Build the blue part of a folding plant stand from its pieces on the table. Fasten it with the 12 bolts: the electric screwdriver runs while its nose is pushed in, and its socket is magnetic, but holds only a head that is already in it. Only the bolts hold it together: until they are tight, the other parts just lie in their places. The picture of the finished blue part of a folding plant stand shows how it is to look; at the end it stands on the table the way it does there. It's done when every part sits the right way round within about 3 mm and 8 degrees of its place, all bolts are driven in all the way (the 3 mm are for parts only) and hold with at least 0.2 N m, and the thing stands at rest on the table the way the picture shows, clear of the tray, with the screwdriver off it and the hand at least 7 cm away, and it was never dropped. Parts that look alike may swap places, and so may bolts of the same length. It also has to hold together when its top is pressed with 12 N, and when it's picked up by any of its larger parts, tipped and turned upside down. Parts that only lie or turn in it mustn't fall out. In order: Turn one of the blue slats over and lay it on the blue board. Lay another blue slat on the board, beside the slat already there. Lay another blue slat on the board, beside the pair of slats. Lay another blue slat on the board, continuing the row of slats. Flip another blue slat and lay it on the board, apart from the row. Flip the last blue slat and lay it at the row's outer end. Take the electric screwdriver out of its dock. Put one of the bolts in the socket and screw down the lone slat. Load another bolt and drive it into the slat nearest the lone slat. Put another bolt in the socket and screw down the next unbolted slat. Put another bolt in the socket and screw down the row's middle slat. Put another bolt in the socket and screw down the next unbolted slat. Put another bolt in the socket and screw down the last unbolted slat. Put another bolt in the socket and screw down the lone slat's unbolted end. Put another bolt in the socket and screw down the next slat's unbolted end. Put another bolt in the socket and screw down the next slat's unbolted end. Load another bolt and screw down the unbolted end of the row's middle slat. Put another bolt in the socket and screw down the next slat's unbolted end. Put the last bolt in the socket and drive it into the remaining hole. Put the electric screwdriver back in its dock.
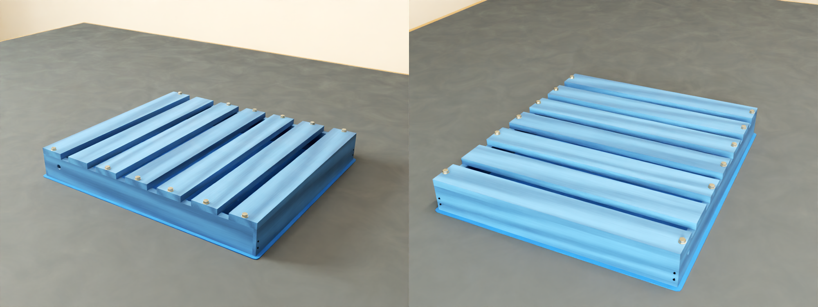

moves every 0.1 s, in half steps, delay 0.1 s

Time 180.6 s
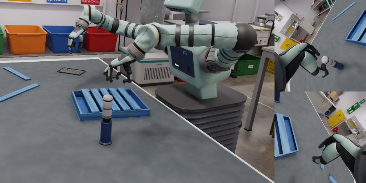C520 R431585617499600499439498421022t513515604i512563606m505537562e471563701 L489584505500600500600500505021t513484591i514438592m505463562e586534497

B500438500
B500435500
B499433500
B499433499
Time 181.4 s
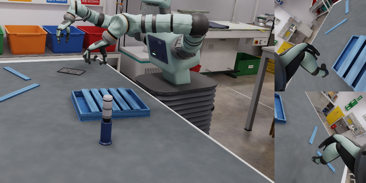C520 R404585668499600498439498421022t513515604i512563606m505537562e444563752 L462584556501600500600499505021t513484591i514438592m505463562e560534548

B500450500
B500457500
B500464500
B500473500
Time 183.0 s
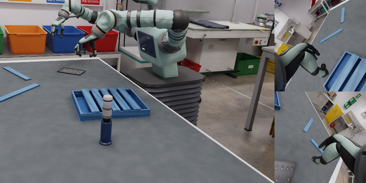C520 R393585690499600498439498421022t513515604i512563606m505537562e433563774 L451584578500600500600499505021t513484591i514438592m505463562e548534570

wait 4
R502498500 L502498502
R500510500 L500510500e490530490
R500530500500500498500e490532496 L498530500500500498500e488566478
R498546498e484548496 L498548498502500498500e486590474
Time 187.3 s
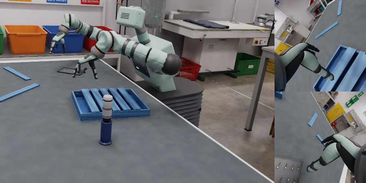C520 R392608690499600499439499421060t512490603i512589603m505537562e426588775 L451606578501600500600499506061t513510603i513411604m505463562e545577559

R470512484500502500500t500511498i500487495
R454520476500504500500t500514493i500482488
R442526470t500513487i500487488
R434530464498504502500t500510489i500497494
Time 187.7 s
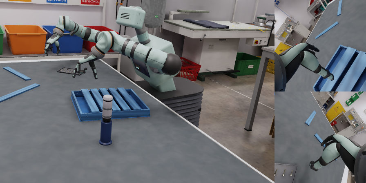C520 R382612684500600499438499422035t513505597i512570594m505537562e422593767 L451606578501600500600499506061t513510603i513411604m505463562e545577559

R430530461498506502500t500504494i501498498
R428530463t500502498i500500499
R428532463500504502500t500500501i500497498m500500499
R426534463500506502500t500503501i500495499m500500497
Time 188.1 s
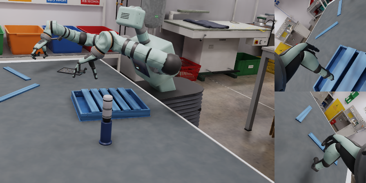C520 R366620676501600498435499424030t513510591i513568591m505537562e417599753 L451606578501600500600499506061t513510603i513411604m505463562e545577559

R428532463500506502500t500505500i501494499
R430530465t500505498i501495499m500500497
R438526470500504504500t500499498i499503500m500500502
R448520474500504504500t500497499m500500503
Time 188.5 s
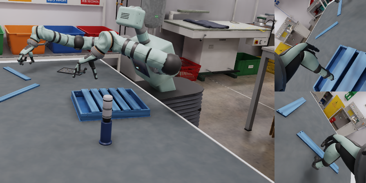C520 R350627668502600499433500426023t513514591i514563590m505537559e415601736 L451606578501600500600499506061t513510603i513411604m505463562e545577559

R464512482i499504501
R480506488498502504500
R492500496
R500498500500502502500
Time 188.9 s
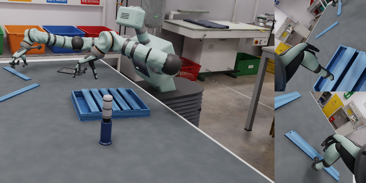C520 R344630665500600498432499427028t513511590i513567591m505537562e415600727 L451606578501600500600499506061t513510603i513411604m505463562e545577559

hold
hold
hold
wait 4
R502500502
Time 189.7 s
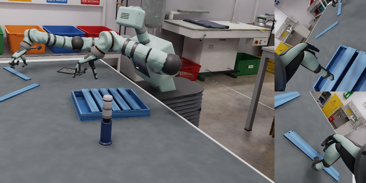C520 R344630665500600498432499427028t513511590i513567591m505537562e415600727 L451606578501600500600499506061t513510603i513411604m505463562e545577559

R502506502
R502518502
R500528502
R500532502
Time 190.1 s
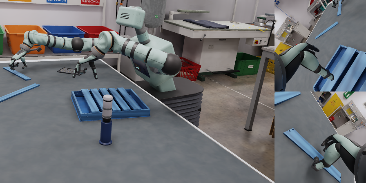C520 R344634665500600498432499427028t513511590i513567591m505537562e415602727 L451606578501600500600499506061t513510603i513411604m505463562e545577559

R502532500
R504526500
R504518502
R504510502
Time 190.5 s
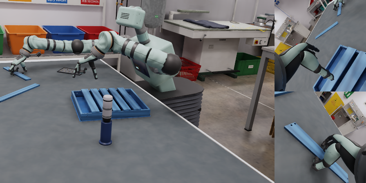C520 R343641664500600498432499427028t513511590i513567591m505537562e416605726 L451606578501600500600499505061t513510603i513411604m505463562e545577559

R504504502
R502506502
hold
hold
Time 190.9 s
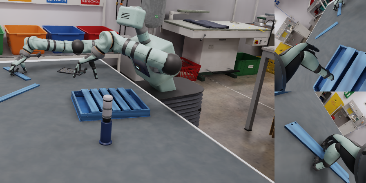C520 R343641664500600498432499427028t513511590i513568591m505537562e416605726 L452606578501600500600499505061t513510603i513411604m505463562e545577559

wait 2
Rt501504500i501496500
Rt501510500i501490500
Rt501512500i501488500
Ri501489501
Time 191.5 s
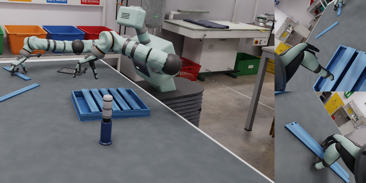C520 R343641664500600498432499427020t513516590i514560591m505537562e416605726 L452606578501600500600499505061t513510603i513411604m505463562e545577559

R502504502t501504501i500496501
Rt500497500i500499500
Rt500500499i500497498m500500498
Rt500503499i501494498m500500497
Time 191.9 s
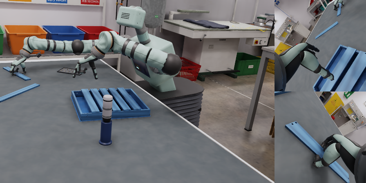C520 R343641664500600498432499427018t513517590i514558591m505537562e416606726 L451606578501600500600499506061t513510603i513411604m505463562e545577559

hold
Rt501506499i501493499m500500497
Ri501492498
Rm500500497
hold
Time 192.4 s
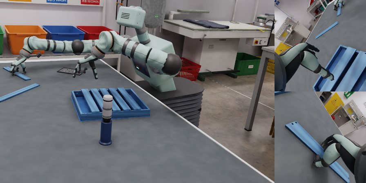C520 R343641664500600498432499427017t513518590i514558591m505537557e416606726 L452606578501600500600499506061t513510603i513411604m505463562e545577559

Rm500500497
hold
Rm500500498
Rm500501498
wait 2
R502498502i501491498
R502490502
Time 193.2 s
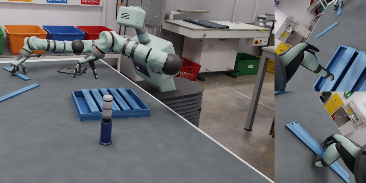C520 R343641664500600498432499427018t513518591i514558591m505538553e416605726 L452606578501600500600499505061t513510603i513411604m505463562e545577559

R502476502
R504460504t500506498
R506450504
R506448504
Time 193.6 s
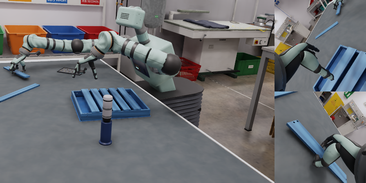C520 R343635664500600498432499427018t514518591i514558592m505538553e415602726 L451606578501600500600499506061t513510603i513411604m505463562e545577559

R512450504
R522450504e496482512
R538454506500502500500
R556456510500504500500
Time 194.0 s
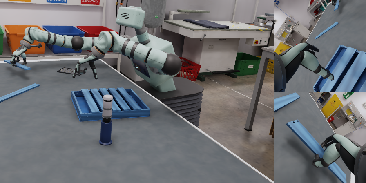C520 R346625665500600498431499427017t514518591i514558592m505538553e415599731 L451606578501600500600499505061t513510603i513411604m505463562e545578559

R574458515500506498500
R588462517500508498500t499506498
R592464515500508498500
R592464515500506498500
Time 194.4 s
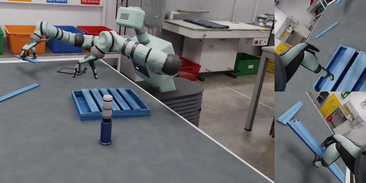C520 R363616667499600498428498431017t514518591i514558592m505538553e415597745 L451606578501600500600499505061t513510603i513411604m505463562e545578559

R590462515500506498500
R590462515500508496500
R590462515500508496500
R586464515500506498500
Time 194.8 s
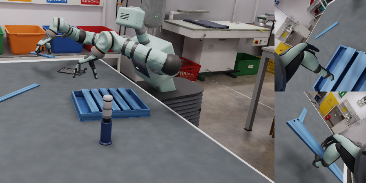C520 R383609670499600498424498435017t513518591i514558592m505538553e417590754 L451606578501600500600499505061t513510603i513411604m505463562e545578559

R578468513500506498500
R568472510
R548480506502502498500
R530486504502502498500
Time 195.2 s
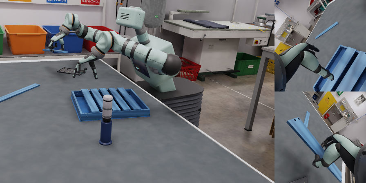C520 R399603673499600498421498438017t513518591i514558592m505538553e419584757 L451606578501600500600499505061t513510603i513411604m505463562e545578559

R514492502500502498500
R504496502
R502496502
hold
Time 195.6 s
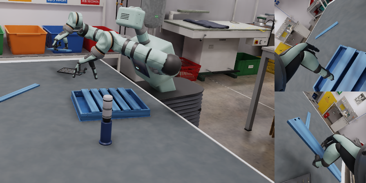C520 R401602673500600498420499439017t513518591i514558592m505538553e419583757 L451606578501600500600499505061t513510603i513411604m505463562e545578559

hold
R504490502e502488500 L502488502
R506472502e510466504 L504470504500500502500
R508452504500500502500e516448504 L506452504
R508440504e522434504 L508440504498500502500
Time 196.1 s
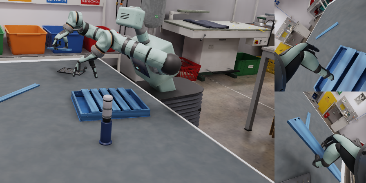C520 R401598673499600498421499439017t513518591i514558592m505538553e422575759 L451601578500600500600500505061t513510603i513411604m505463562e546573560

R506440504e522434502 L506442504
R500442502e522432500 L500444500500500500500
R498450500e520438498 L496448500
R498458498e518450496 L498458500e488478506
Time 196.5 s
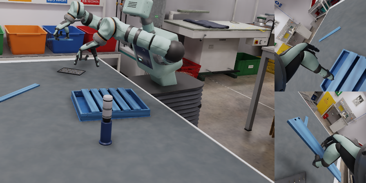C520 R402583674499600498420498439017t513518591i514558592m505538553e427559759 L452587579500600500600500505061t513510603i513411604m505463562e546560562

R498468498e512464494 L498470500500500500500
R498486500500500498500 L498488498502500498500e488498504
R498500500 L498498500
L500504500
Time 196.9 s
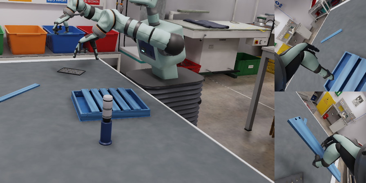C520 R402579673500600498421499439017t513518591i514558592m505538553e429553759 L452583578501600501600499505061t513510603i513411604m505463562e545558563

hold
hold
hold
hold
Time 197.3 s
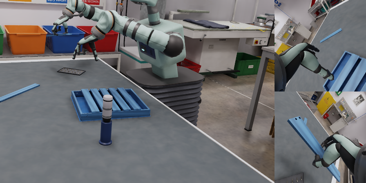C520 R401580673500600499421499439017t513518591i514558592m505538553e429553759 L451584578501600500600499505061t513510603i513411604m505463562e545559563

hold
hold
R502494498498500498500 L500494504502498502500
R506492496494500496500 L500492506506498504500t500494501i500505501
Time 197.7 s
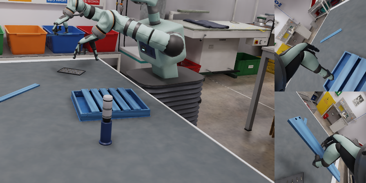C520 R401580673500600498421499439017t513518591i514558592m505538553e429553759 L451584578500600501600500505061t513510603i513411604m505463562e545559563

R510488490486498490500 L500488512514496506500t500488501i500513502
R512482484480498484500 L500486518520492508500t500485501i500517502
R516480480476500482500 L500484520526490510500t500487500i500515500
R518480478474500478500 L498484524530490512500t500495500i500501500
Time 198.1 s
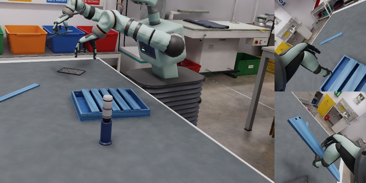C520 R404577669511598484421499439017t513518591i514558592m505538553e429555760 L450581582494599516599504511038t513496605i513428606m505463562e547559562

R518478476472498476500 L498482526530488514500t500493500i500505500m500500499
R518478476472498478500 L498482526532488514500t500488499i501511499m500500497
R518480476472498478500 L498482526532490514500t500486499i501516499
R520480474470498476500 L500484526532490514500t500487498i501512498m500500497
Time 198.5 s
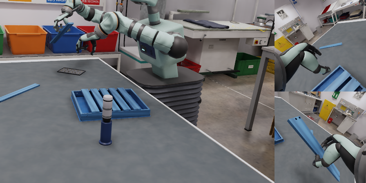C520 R408573663527591467422501438017t513518591i514558592m505538553e428558760 L449578587483592535597510521025t513487604i513436605m505463560e551560562

R520482474470498476500 L500484526532488512500t499505501i499494501m500500503
R518482476472498478500i502492496 L498484528532488512500i499490501m500500503
R518480476472498478500 L498486528530488514500
R520480474470500476500e496538490 L498486526532488514500
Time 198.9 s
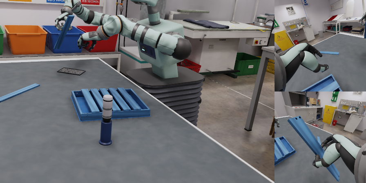C520 R412569656542575450423501436017t513518591i514557592m505538553e427563760 L448575594470579553594513532026t512487605i513434605m505463562e555561562

R520482474470500476500i501492497 L498484528532490514500
R520482474472498476500t501505498 L498484528530490514500
R520484474472498476500 L498486528532488514500
R518482472470498478500 L498486528532488514500e502518498
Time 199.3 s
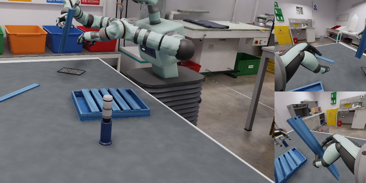C520 R417565650555554436424502435017t513518591i515557591m505538553e427571758 L447571600457561567589514544029t512489605i513432605m505463562e558562562

R520484472470498478500 L498486528530488512500
R520484474472500476500 L498486530532488512500
R520482474472500476500 L500484532532490514500
R522484474470498478500 L500486532532490514500
